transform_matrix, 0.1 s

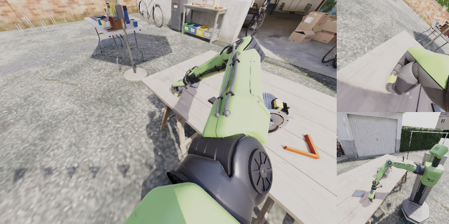R 475 -559 17, 3 0 -100, 100 8 3, 9, tips 15 30 124, 15 64 125, 7 44 68, -10 40 59. Base. Head -48 50. Camera 102 -58 558, 43 -48 -77, -74 -67 0
matrix: -0.079 0.996 0.034 0.475 0.997 0.078 0.003 -0.559 0.001 0.034 -0.999 0.017; gripper: 0.009; thumb: 0.015 0.030 0.124; index: 0.015 0.064 0.125; middle: 0.007 0.044 0.068; ring: -0.010 0.040 0.059
base: 0.000 0.000 0.000
head: -0.838 0.871

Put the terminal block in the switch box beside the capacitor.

matrix: -0.079 0.996 0.034 0.476 0.997 0.078 0.003 -0.559 0.001 0.034 -0.999 0.025; gripper: 0.000; thumb: 0.016 0.038 0.122; index: 0.016 0.056 0.123; middle: 0.007 0.044 0.065; ring: -0.010 0.041 0.058
head: -0.836 0.872
